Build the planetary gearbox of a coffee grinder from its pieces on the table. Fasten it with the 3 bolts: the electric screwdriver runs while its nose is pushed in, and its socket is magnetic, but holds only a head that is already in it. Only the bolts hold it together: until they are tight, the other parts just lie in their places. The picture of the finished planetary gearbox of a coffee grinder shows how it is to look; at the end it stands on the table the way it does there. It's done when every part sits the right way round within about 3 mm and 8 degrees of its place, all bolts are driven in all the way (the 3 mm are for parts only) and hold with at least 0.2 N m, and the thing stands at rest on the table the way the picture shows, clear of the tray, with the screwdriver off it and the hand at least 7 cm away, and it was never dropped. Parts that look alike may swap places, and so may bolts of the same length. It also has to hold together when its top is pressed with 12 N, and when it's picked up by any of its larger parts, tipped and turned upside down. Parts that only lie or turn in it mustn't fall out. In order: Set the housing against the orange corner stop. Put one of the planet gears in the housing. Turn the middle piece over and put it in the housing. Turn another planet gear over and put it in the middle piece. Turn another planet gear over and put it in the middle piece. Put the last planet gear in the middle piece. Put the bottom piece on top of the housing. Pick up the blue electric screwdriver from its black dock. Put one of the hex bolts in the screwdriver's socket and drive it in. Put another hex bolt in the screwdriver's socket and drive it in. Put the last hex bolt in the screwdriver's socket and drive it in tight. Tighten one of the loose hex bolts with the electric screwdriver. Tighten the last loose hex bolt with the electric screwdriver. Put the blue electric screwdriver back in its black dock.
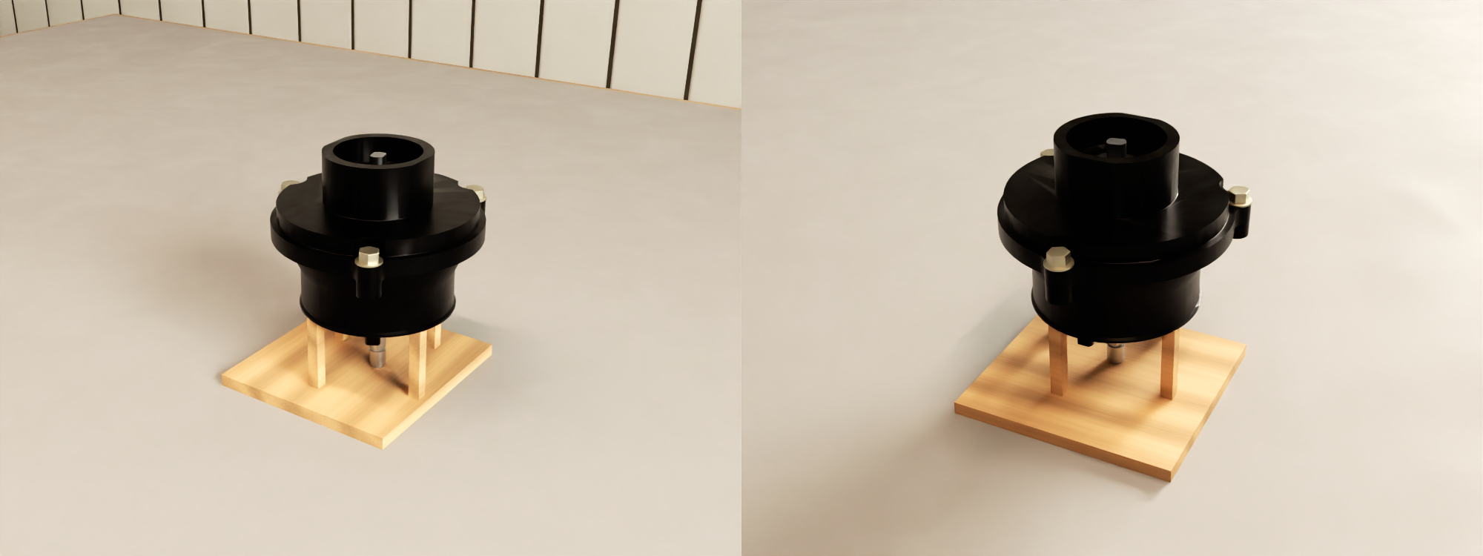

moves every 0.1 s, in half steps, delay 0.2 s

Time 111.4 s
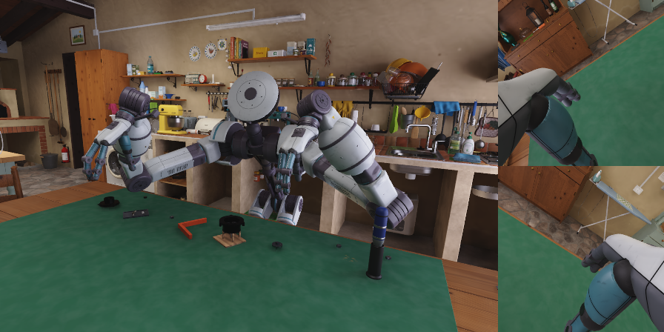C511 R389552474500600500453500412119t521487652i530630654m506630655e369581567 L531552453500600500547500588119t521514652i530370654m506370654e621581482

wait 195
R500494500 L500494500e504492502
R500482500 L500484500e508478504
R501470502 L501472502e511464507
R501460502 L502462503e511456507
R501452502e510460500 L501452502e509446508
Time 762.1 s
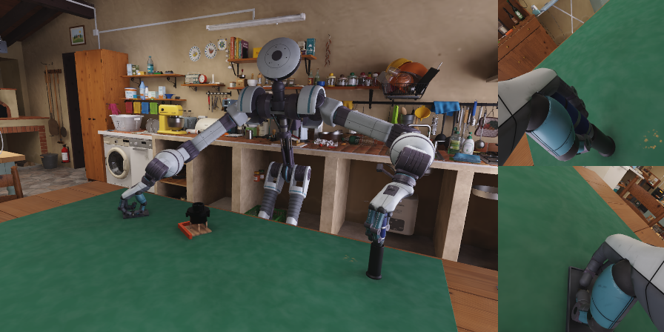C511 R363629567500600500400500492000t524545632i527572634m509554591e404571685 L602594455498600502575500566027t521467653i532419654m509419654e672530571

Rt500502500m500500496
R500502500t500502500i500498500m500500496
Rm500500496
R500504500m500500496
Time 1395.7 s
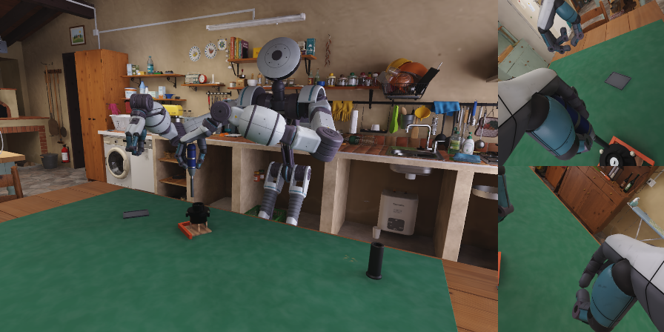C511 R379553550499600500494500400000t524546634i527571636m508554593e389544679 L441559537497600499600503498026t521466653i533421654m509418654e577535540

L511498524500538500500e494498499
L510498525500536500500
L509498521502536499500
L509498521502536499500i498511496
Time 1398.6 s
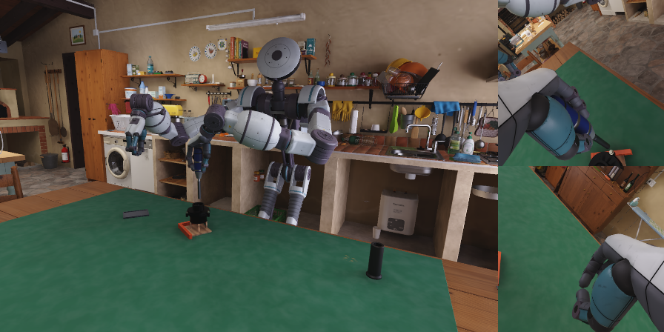C511 R379553550499600500494500400000t524546634i527571636m508554593e389544679 L446565548498600501578502438026t521466653i534421654m509418654e572538542

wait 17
L500500500
L502502499
L502506499
L502508496
L502508496
L502506496
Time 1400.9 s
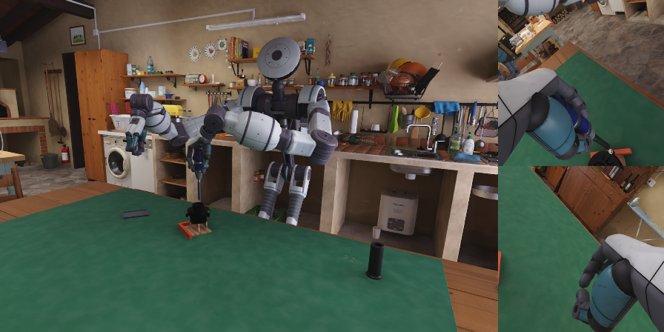C511 R379553550499600500494500400000t524546634i527571636m508554593e389544679 L446565548498600501578502438026t521466653i534421654m509418654e572539542

L502506499
L502508499
L502508496
L502508496
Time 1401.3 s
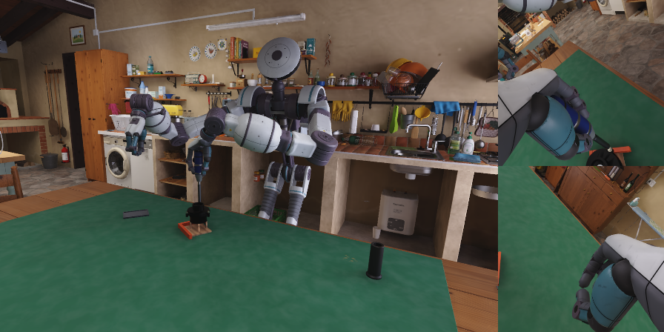C511 R379553550499600500494500400000t524546634i527571636m508554593e389544679 L446568547498600501578502438026t521466653i534421654m509418654e573540542

L502506499
L500506500
L499504498
L498504501
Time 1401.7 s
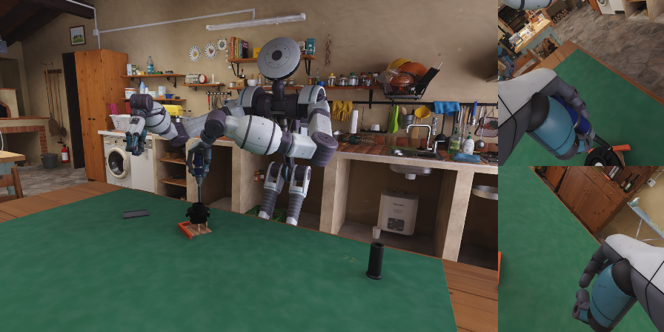C511 R379553550499600500494500400000t524546634i527571636m508554593e389544679 L446570547498600501578502438026t521466653i534421654m509418654e573541542

L498502501
L498502501
hold
L500502500
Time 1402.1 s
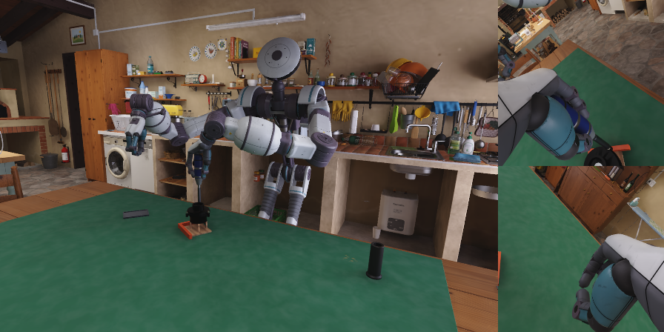C511 R379553550499600500494500400000t524546634i527571636m508554593e389544679 L446571547498600501578502438026t521466653i534421654m509418654e573541543

hold
L500498500
hold
hold
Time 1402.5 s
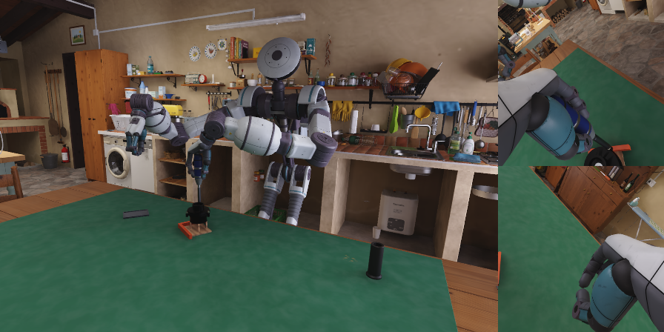C511 R379553550499600500494500400000t524546634i527571636m508554593e389544679 L446571547498600501578502438026t521466653i534421654m509418654e572541543

hold
hold
hold
Lt503472491
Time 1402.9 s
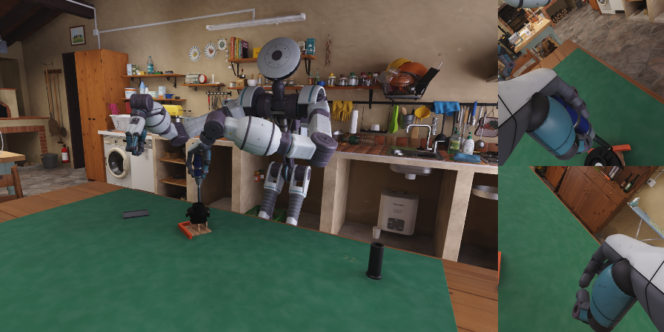C511 R379553550499600500494500400000t524546634i527571636m508554593e389544679 L446571547498600501578502438026t521466653i534421654m509418654e572541543

hold
hold
hold
hold
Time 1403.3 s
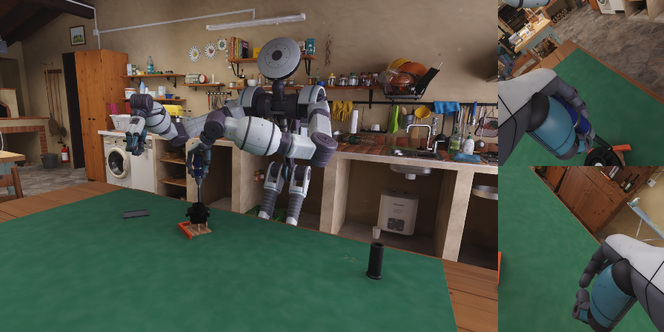C511 R379553550499600500494500400000t524546634i527571636m508554593e389544679 L446571547498600501578502438026t522466653i534421654m509418654e572541543

hold
hold
Lt502472491
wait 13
L500502500
L500504500
L500508500
L500510500
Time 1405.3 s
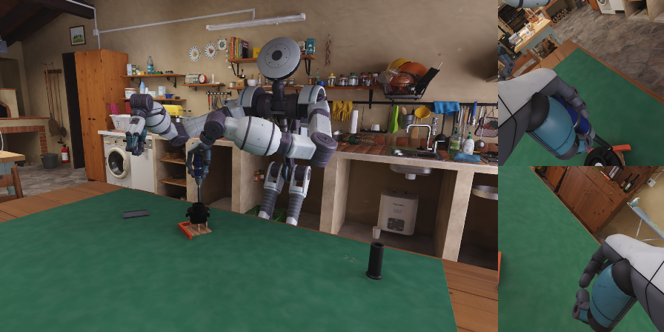C511 R379553550499600500494500400000t524546634i527571636m508554593e389544679 L446571547498600501578502438026t522466653i534421654m509418654e572541543

hold
hold
hold
L500504500
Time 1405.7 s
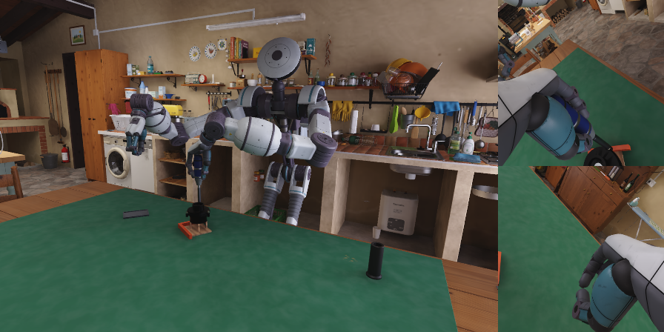C511 R379553550499600500494500400000t524546634i527571636m508554593e389544679 L446572547498600501578502438026t522466653i534421654m509418654e572542543

hold
hold
hold
L499504498
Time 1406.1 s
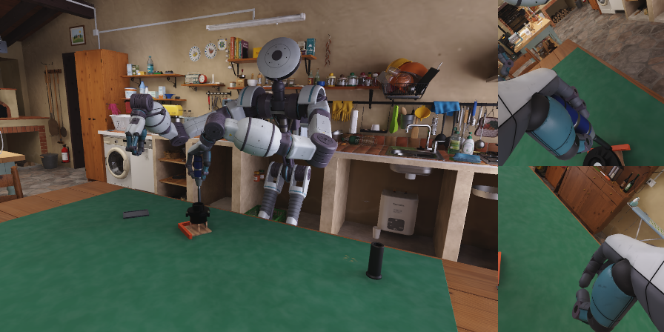C511 R379553550499600500494500400000t524546634i527571636m508554593e389544679 L446572547498600501578502438026t522466653i534421654m509418654e573542543

L499506498
hold
L500506500
L500506500
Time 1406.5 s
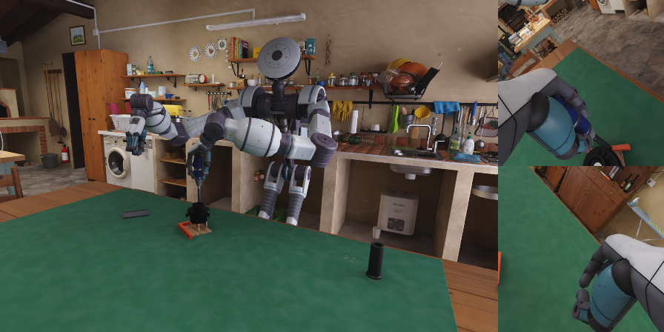C511 R379553550499600500494500400000t524546634i527571636m508554593e389544679 L446573547498600501578502438026t522466653i534421654m509418654e572542543

hold
L500506500
hold
hold
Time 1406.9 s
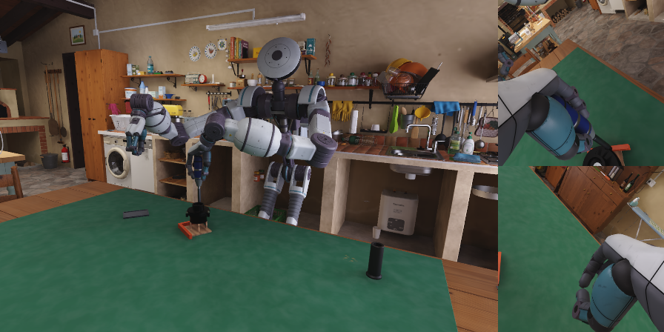C511 R379553550499600500494500400000t524546634i527571636m508554593e389544679 L446573547498600501578502438026t522466653i534421654m509418654e573542543

L499506498
hold
L500506500
hold
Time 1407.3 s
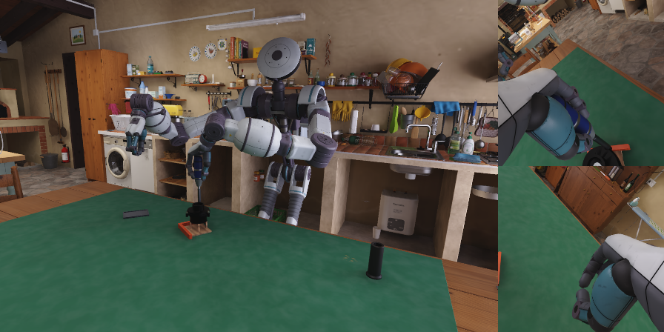C511 R379553550499600500494500400000t524546634i527571636m508554593e389544679 L446573547498600501578502438026t522466653i534421654m509418654e573542543

L500506500
hold
hold
L499506498
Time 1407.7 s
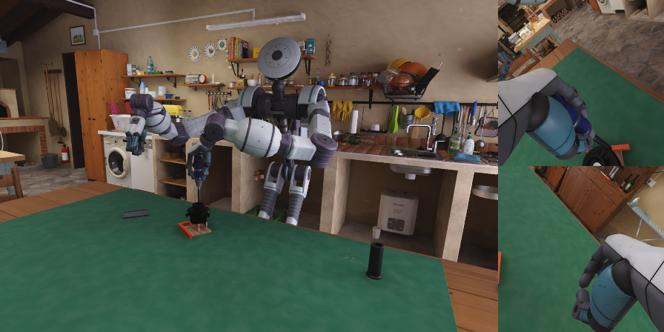C511 R379553550499600500494500400000t524546634i527571636m508554593e389544679 L446573547498600501578502438026t522466653i534421654m509418654e573542543

hold
L500506500
hold
hold
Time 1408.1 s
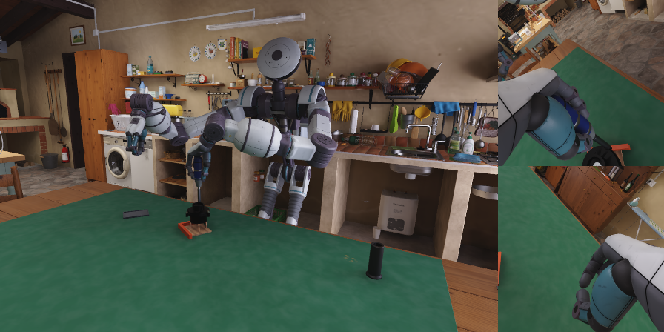C511 R379553550499600500494500400000t524546634i527571636m508554593e389544679 L446574547498600501578502438026t522466653i534421654m509418654e572543543

L500506500
hold
L500506500t496472491m499512495
Lt490472491i498513496m500510496
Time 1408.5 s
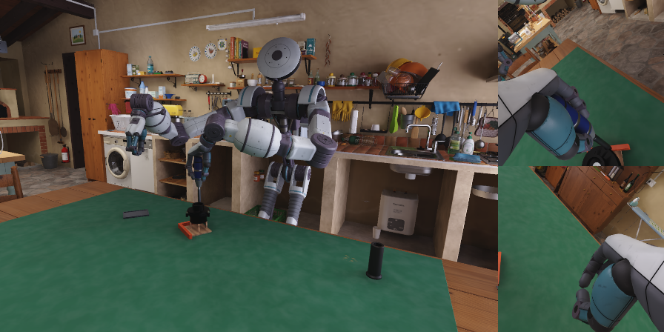C511 R379553550499600500494500400000t524546634i527571636m508554593e389544679 L446574547498600501578502438026t522466653i534420654m509418654e573543543

L500506500
Lt498473491m500514495
L499508498i498511497
Lt502474492m499516494
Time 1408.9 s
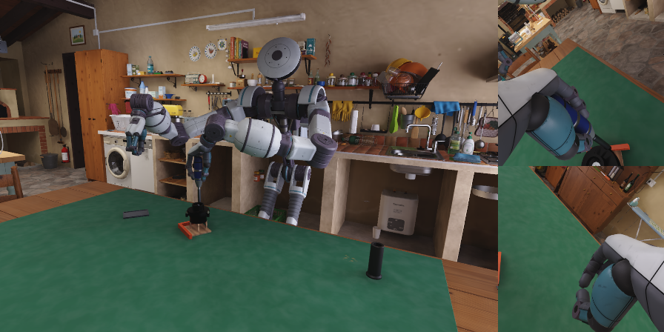C511 R379553550499600500494500400000t524546634i527571636m508554593e389544679 L446574547498600501578502438026t521465653i534420654m509417654e573543543

hold
hold
hold
L500508500
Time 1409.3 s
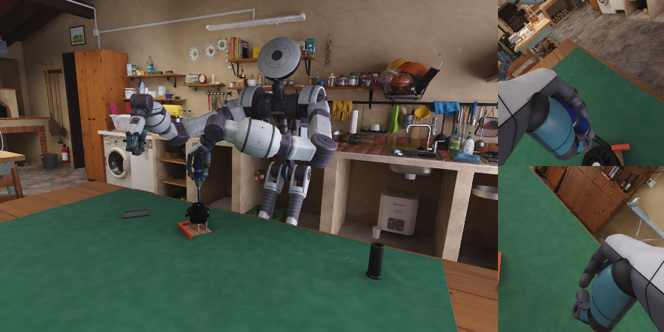C511 R379553550499600500494500400000t524546634i527571636m508554593e389544679 L446574547498600501578502438026t520465653i534421654m509417654e573543543

hold
Lt503473492
hold
hold
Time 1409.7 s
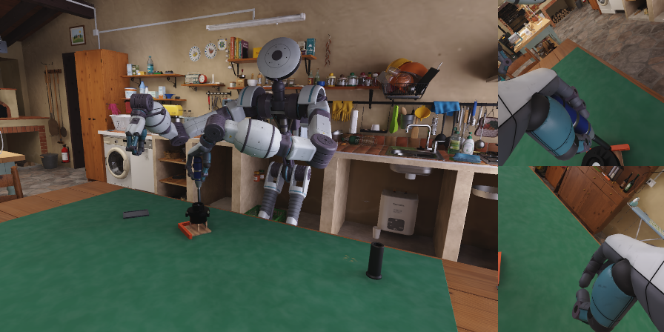C511 R379553550499600500494500400000t524546634i527571636m508554593e389544679 L446574547498600501578502438026t520465653i534421654m509417654e573543543

hold
hold
hold
hold
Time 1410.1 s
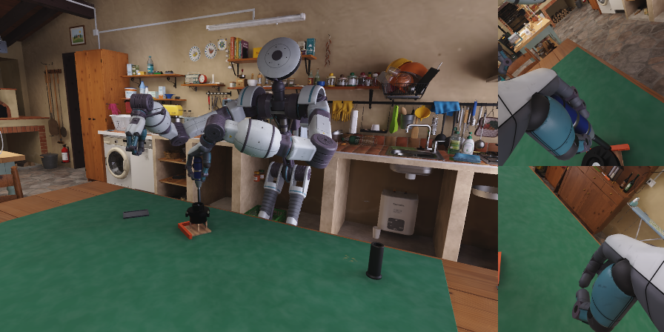C511 R379553550499600500494500400000t524546634i527571636m508554593e389544679 L446574547498600501578502438026t520466653i534421654m509417654e573543543

hold
hold
hold
hold
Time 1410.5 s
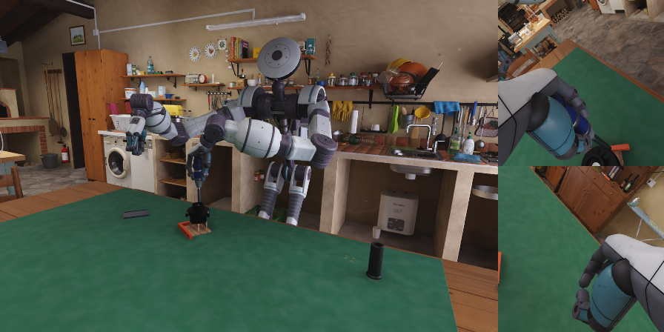C511 R379553550499600500494500400000t524546634i527571636m508554593e389544679 L446574547498600501578502438026t520466653i534421654m509417654e573543543

hold
hold
Lt503473491
L499506498
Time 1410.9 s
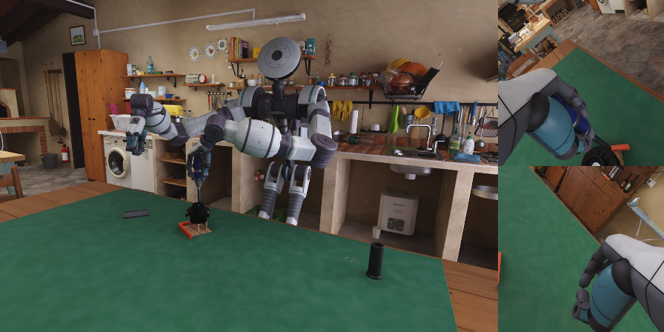C511 R379553550499600500494500400000t524546634i527571636m508554593e389544679 L446574547498600501578502438026t520466653i534421654m509417654e573543543

L500502497500496500500i498512496
L502498499500492500500
L502496499500490500500
L500496500t504473492
